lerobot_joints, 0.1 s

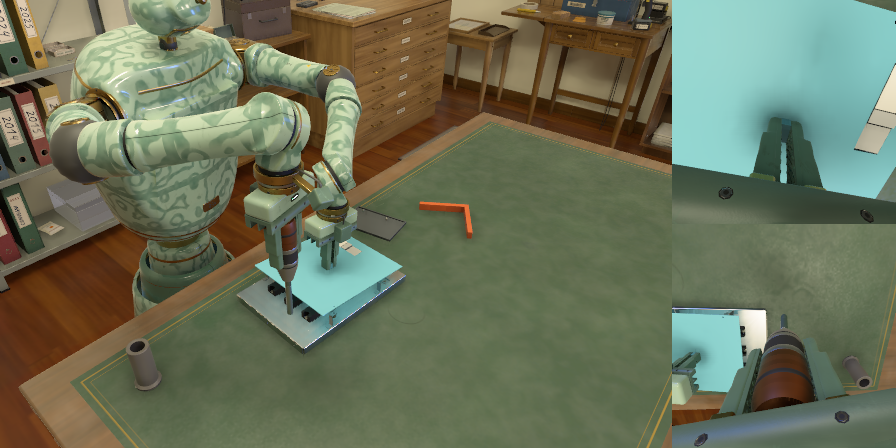R joints 121 36 -98 65 -121 124 -14, 616 -291 288, 1 0 -100, 0 -100 0, 38. L joints 105 -2 -111 66 -99 82 -153, 541 -48 70, -3 -7 -100, 25 97 -7, 7. Torso joints 241. Base. Camera 1011 -790 775, -43 70 -57, 86 52 -1
{"right_j1.pos": 120.9, "right_j2.pos": 35.9, "right_j3.pos": -97.6, "right_j4.pos": 64.6, "right_j5.pos": -121.0, "right_j6.pos": 123.6, "right_j7.pos": -14.3, "right_grip.pos": 34, "left_j1.pos": 104.5, "left_j2.pos": -1.6, "left_j3.pos": -110.7, "left_j4.pos": 66.4, "left_j5.pos": -99.5, "left_j6.pos": 82.1, "left_j7.pos": -153.2, "left_grip.pos": 6, "t1.pos": 241.2, "forward.pos": 0.0, "left.pos": 0.0, "turn_left.pos": 0.0}

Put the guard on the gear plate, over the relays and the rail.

{"right_j1.pos": 121.0, "right_j2.pos": 35.9, "right_j3.pos": -97.6, "right_j4.pos": 64.6, "right_j5.pos": -120.9, "right_j6.pos": 123.6, "right_j7.pos": -14.4, "right_grip.pos": 25, "left_j1.pos": 104.4, "left_j2.pos": -1.6, "left_j3.pos": -110.6, "left_j4.pos": 66.0, "left_j5.pos": -99.4, "left_j6.pos": 81.9, "left_j7.pos": -153.7, "left_grip.pos": 0, "t1.pos": 241.4, "forward.pos": 0.0, "left.pos": 0.0, "turn_left.pos": 0.0}
